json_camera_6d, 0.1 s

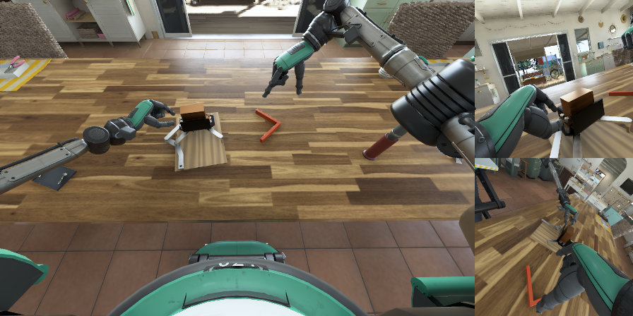R 147 -214 517, -2 63 78, -98 14 -13, 72, tips 15 -12 123, 15 106 124, 6 43 74, -10 40 66, -21 39 60. L -235 -142 560, 54 3 84, -5 100 0, 9, tips 15 -30 125, 15 -64 126, 6 -44 74, -10 -40 66, -21 -39 60. Base. Head -1 49. Camera 506, 0 -54 -84
{"right": {"position": [0.147, -0.214, 0.517], "rotation": [0.193, 0.763, -0.617, -0.981, 0.140, -0.134], "gripper": 0.072, "thumb": [0.015, -0.012, 0.123], "index": [0.015, 0.106, 0.124], "middle": [0.006, 0.043, 0.074], "ring": [-0.010, 0.040, 0.066], "little": [-0.021, 0.039, 0.060]}, "left": {"position": [-0.235, -0.142, 0.560], "rotation": [0.843, 0.040, -0.537, -0.049, 0.999, -0.003], "gripper": 0.009, "thumb": [0.015, -0.030, 0.125], "index": [0.015, -0.064, 0.126], "middle": [0.006, -0.044, 0.074], "ring": [-0.010, -0.040, 0.066], "little": [-0.021, -0.039, 0.060]}, "base": [0.000, 0.000, 0.000], "head": [-0.013, 0.854]}

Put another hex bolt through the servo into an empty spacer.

{"right": {"position": [0.147, -0.214, 0.517], "rotation": [0.193, 0.763, -0.617, -0.981, 0.140, -0.134], "gripper": 0.072, "thumb": [0.015, -0.012, 0.123], "index": [0.016, 0.105, 0.124], "middle": [0.006, 0.043, 0.075], "ring": [-0.010, 0.040, 0.065], "little": [-0.021, 0.039, 0.060]}, "left": {"position": [-0.254, -0.154, 0.535], "rotation": [0.842, 0.040, -0.538, -0.050, 0.999, -0.003], "gripper": 0.009, "thumb": [0.015, -0.030, 0.125], "index": [0.015, -0.064, 0.126], "middle": [0.006, -0.044, 0.074], "ring": [-0.010, -0.040, 0.066], "little": [-0.021, -0.039, 0.059]}, "base": [0.000, 0.000, 0.000], "head": [-0.013, 0.854]}
